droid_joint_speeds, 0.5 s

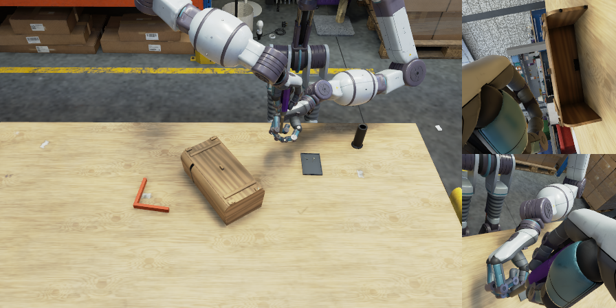R joints 106 50 -108 110 127 -69 -82, 499 -138 333, 2 -2 -100, -64 77 -3, 19, tips 22 38 154, 34 76 155, 9 78 155. L joints 23 31 -63 120 -24 -31 -16, 502 -119 160, 92 -12 -37, 5 98 -17, 0, tips 24 -49 133, 28 -65 135, 9 -55 86. Torso joints 567. Base. Camera 1587 -331 1260, -68 1 -73, 1 100 1

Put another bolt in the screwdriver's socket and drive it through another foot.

[0.00, 0.00, 0.00, 0.00, 0.00, 0.00, 0.00, 0.97, 0.000, 0.000, 0.000, 0.000, 0.000, 0.000, 0.000, 0.000, 0.000, -0.19, -0.13, 0.14, -0.11, -0.50, 0.37, -0.04, 1.00, 0.000, 0.000, 0.000, 0.000, 0.000, 0.000, 0.000, 0.000, 0.000, 0.000, 0.000, 0.000, 0.000]
